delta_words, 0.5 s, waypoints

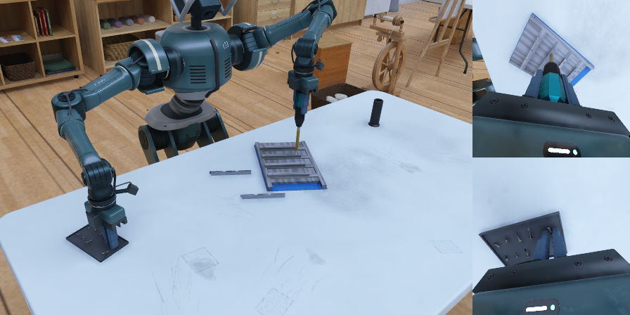R -314 799 903, 6 100 -5, 79 -8 -61, 9. L 235 606 1387, 1 100 0, 48 -1 -88, 34. Base. Camera 1575, 1 50 86, 100 -3 0

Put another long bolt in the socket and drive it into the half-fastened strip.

R right 1 down 3 near 1 tipaway 3 tipleft 4 close 9 L down 1 ccw 1 close 33 B500500500
